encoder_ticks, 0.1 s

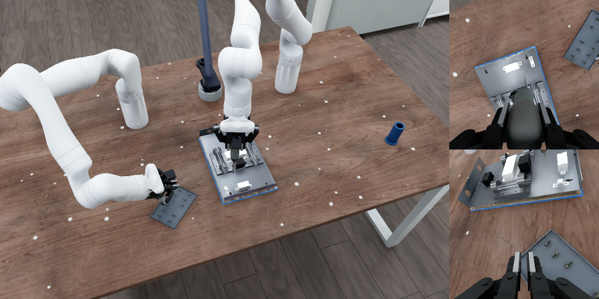R joints -42 63 -47 91 3 66 92, 455 -276 76, -33 65 -69, 93 10 -35, 8. L joints 61 42 36 65 -24 80 -8, 473 -64 228, 0 0 -100, -34 -94 0, 34. Camera 1131 -336 1096, -58 21 -78, 32 95 1
1567,2768,1517,3082,2084,2793,3091,8,2741,2525,2460,2793,1776,2955,1961,34

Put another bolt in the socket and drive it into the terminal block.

1642,2669,1594,3116,2090,2714,2951,9,2703,2519,2456,2832,1780,2921,2009,0
